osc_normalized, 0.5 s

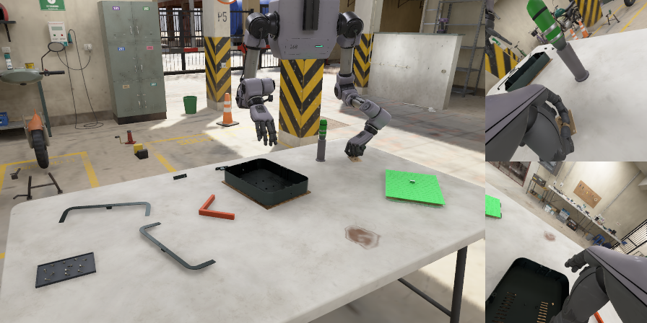R 400 -269 213, 9 2 -100, 98 17 9, 96, tips 15 -12 123, 26 105 124, 5 106 125, -16 106 122, -40 102 103. L 235 215 34, 1 1 -100, -3 100 1, 0, tips 16 -38 107, 22 -54 109, 5 -45 63, -12 -43 56, -28 -40 51. Base. Camera 1694 -615 641, -91 18 -37, 19 98 -1

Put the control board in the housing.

[0.000, 0.000, 0.000, 0.000, 0.000, 0.000, -1.00, 0.000, 0.000, 0.000, 0.000, 0.000, 0.000, 0.000, 0.000, 0.000, 0.000, 0.000, 0.000, 0.000, 0.000, 0.000, 0.001, -0.001, 0.023, 0.000, 0.000, 0.000, 1.00, 0.000, 0.000, 0.000, 0.000, 0.000, 0.000, 0.000, 0.000, 0.000, 0.000, 0.000, 0.000, 0.000, 0.000, 0.000, 0.000, 0.000, 0.000]
